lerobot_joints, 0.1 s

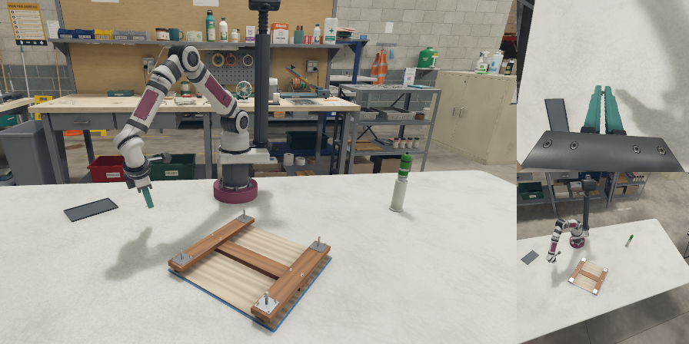R joints 43 41 100 -38 71 18, 203 -277 840, -42 3 -90, 85 37 -38, 6. Camera 1093 -66 1278, -92 13 -36, 13 99 2
{"j1.pos": 42.8, "j2.pos": 40.6, "j3.pos": 100.2, "j4.pos": -37.7, "j5.pos": 71.4, "j6.pos": 17.8, "grip.pos": 8}

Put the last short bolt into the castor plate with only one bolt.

{"j1.pos": 38.0, "j2.pos": 41.0, "j3.pos": 99.8, "j4.pos": -39.0, "j5.pos": 74.0, "j6.pos": 13.2, "grip.pos": 0}
